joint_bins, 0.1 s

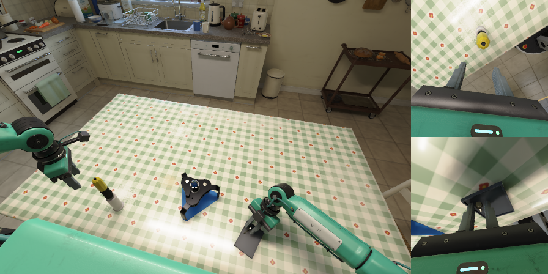R joints 27 32 -61 94 -110 82 89, 404 -100 20, -37 34 -86, -67 -74 0, 19. L joints 28 108 -55 127 88 -60 -21, 329 517 276, -1 0 -100, -73 -69 1, 52. Torso joints 768. Head 14 46. Camera 132 21 800, 67 17 -72, 24 -97 0

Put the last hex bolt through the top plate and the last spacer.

128 128 128 128 128 128 128 1 128 128 128 128 128 128 128 121 128 128 128
